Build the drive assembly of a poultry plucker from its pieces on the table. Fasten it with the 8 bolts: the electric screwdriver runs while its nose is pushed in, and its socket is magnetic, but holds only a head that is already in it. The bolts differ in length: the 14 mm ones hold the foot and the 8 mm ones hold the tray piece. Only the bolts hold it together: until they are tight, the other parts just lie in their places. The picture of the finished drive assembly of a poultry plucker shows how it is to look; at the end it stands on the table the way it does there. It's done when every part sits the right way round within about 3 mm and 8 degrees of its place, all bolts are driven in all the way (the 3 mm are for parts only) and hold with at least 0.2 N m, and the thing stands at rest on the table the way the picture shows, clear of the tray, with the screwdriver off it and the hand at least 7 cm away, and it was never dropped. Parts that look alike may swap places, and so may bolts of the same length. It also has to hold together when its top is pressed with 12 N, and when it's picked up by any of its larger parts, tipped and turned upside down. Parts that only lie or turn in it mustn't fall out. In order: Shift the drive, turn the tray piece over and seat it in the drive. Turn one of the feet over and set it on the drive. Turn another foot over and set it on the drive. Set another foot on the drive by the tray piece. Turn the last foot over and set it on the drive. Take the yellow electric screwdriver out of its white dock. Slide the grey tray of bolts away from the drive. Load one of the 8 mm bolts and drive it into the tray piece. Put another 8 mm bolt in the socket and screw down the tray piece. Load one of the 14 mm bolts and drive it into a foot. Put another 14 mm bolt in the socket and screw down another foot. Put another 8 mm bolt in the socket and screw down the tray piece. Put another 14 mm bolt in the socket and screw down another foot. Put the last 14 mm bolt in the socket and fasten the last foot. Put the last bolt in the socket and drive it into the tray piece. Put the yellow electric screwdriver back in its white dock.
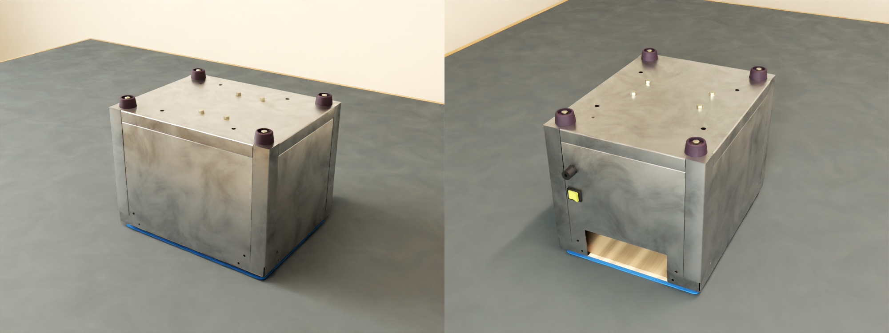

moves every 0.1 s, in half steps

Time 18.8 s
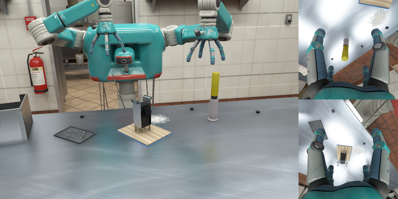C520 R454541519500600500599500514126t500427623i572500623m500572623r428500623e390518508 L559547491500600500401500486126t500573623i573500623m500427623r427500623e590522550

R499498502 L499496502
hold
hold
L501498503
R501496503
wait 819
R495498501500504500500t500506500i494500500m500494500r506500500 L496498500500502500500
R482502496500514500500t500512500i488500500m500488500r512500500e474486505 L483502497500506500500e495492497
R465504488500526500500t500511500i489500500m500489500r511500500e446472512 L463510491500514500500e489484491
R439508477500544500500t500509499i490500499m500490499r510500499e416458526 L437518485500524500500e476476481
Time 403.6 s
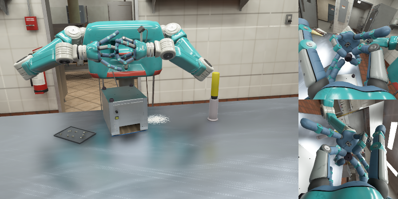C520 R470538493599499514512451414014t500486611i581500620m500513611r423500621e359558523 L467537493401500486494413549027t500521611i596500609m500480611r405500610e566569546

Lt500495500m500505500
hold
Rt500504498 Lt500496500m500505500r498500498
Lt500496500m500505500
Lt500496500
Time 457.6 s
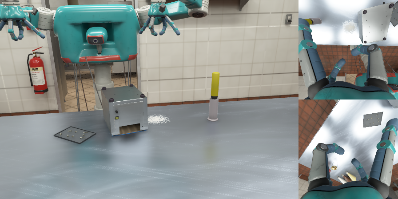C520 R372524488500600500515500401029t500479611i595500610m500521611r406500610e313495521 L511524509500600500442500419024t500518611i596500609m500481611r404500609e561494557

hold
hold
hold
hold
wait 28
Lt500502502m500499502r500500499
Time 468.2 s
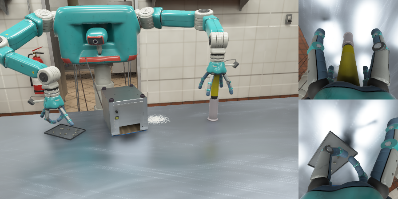C520 R397614489500600500548500587006t500491612i596500608m500510611r404500609e334535514 L574583505500600500580500440126t500573623i573500623m500428623r427500623e571511574

hold
hold
hold
hold
hold
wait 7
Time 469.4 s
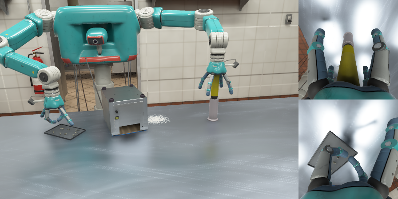C520 R397614489500600500548500587006t500491612i596500608m500510611r404500609e334535514 L574583505500600500580500440126t500573623i573500623m500428623r427500623e571511574

hold
hold
hold
hold
hold
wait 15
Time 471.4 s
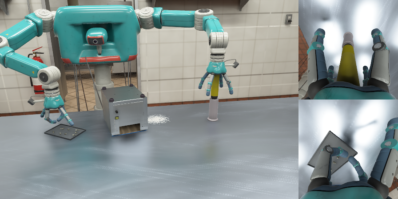C520 R397614489500600500548500587006t500491612i596500608m500510611r404500609e334535514 L574583505500600500580500440126t500573623i573500623m500428623r427500623e571511574

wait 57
Lt500495500i495500500m500504500r505500500
hold
Lt500495500i496500500m500504500r505500500
Lt500496500i496500500m500504500r504500500
Li496500500r504500500
Lt500497500i496500500m500503500r504500500
Lt500497500i497500500m500503500r504500500
Li496500500m500503500r504500500
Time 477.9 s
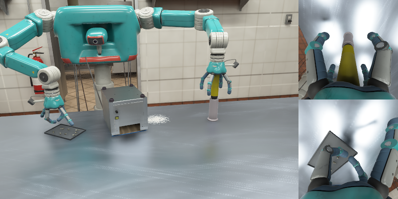C520 R397614489500600500548500587006t500491612i596500608m500510611r404500609e334535514 L574583505500600500580500440112t500563624i562500624m500437624r439500624e571511574

Lt500497500m500503500r504500500
Li497500499m500503499r504500499
Lt500497500i497500500r504500500
Lt500497500i496500500m500503500r504500500
Lt500497500i495500500m500504500r505500500
Lt500497500m500505500r505500500
Lt500497500i496500500r505500500
Lt500497500i495500500m500504500r505500500
Lt500497500m500505500r505500500
Lt500497500i495500500m500505500r505500500
Lt500496500i495500500m500505500r505500500
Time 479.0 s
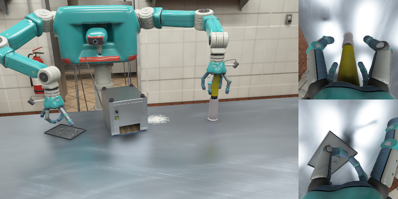C520 R397614489500600500548500587006t500491612i596500608m500510611r404500609e334535514 L574583505500600500580500440091t500554624i550500623m500449623r452500623e571511574

Lt500496500i495500500m500505500r505500500
Lt500496500i495500500m500505500r505500500
Lt500496500i495500500m500505500r505500500
Lt500496500i495500500m500505500r505500500
Li495500500m500505500r505500500
Lt500496500i495500500m500505500r505500500
Lt500496500i495500500m500505500r505500500
Lt500495500i495500500m500505500r505500500
Lt500495500i495500500m500505500r505500500
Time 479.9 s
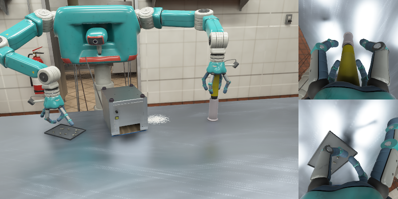C520 R397614489500600500548500587006t500491612i596500608m500510611r404500609e334535514 L574583505500600500580500440069t500543623i539500623m500460623r464500623e571511574

Lt500495500i495500500m500505500r505500500
Lt500495500i495500500m500505500r505500500
Lt500495500i495500500m500505500r505500500
Lt500494500i494500500m500505500r505500500
Lt500494500i494500500m500505500r505500500
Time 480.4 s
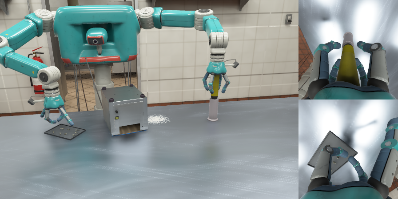C520 R397614489500600500548500587006t500491612i596500608m500510611r404500609e334535514 L574583505500600500580500440055t500536624i532500623m500467623r471500623e571511574

Lt500494500i495500500m500505500r505500500
Lt500494500i494500500m500505500r505500500
Lt500494500i494500500m500505500r505500500
Lt500494500i494500500m500505500r505500500
Lt500494500i494500500m500505500r505500500
